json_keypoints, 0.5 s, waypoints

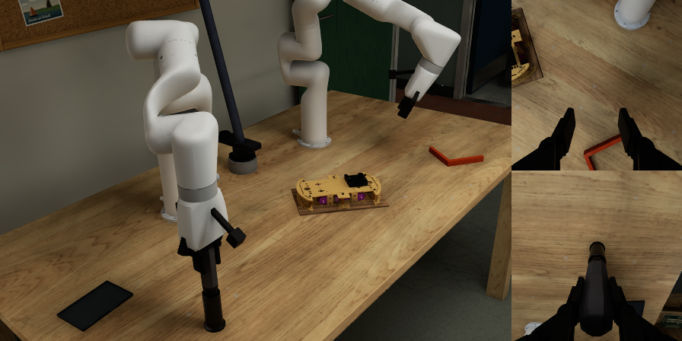R 501 -608 180, 0 1 -100, 4 -100 -1, 33. L 400 381 190, -39 -22 -89, -49 87 0, 60. Camera 1227 -1187 815, -63 64 -44, 73 68 -6
{"right": {"points": [500.7, -609.0, 299.7, 499.5, -581.2, 180.0, 501.6, -634.2, 179.4]}, "left": {"points": [447.1, 407.5, 297.2, 380.7, 415.3, 189.9, 420.2, 346.0, 190.1]}}

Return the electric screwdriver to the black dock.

{"right": {"points": [500.8, -607.7, 298.0, 498.8, -567.6, 178.3, 502.0, -645.8, 177.7]}}
